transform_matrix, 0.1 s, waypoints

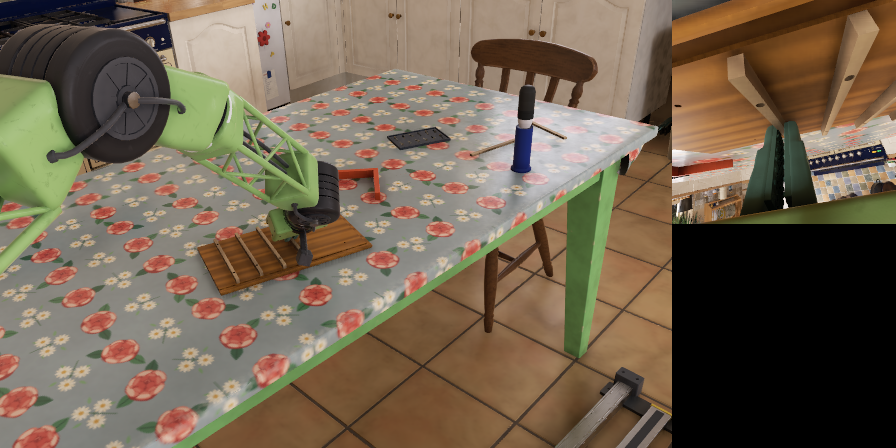R 1170 -111 16, 52 48 -71, -68 74 0, 4. Base. Camera 230 -563 633, 81 30 -50, 31 -95 -7
matrix: -0.520 -0.677 0.522 1.170 -0.479 0.736 0.478 -0.111 -0.707 -0.002 -0.707 0.016; gripper: 0.004
base: 0.000 0.000 0.000

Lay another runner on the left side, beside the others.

matrix: -0.520 -0.676 0.521 1.170 -0.479 0.736 0.477 -0.112 -0.707 -0.002 -0.707 0.014; gripper: 0.000
base: 0.000 0.000 -0.001
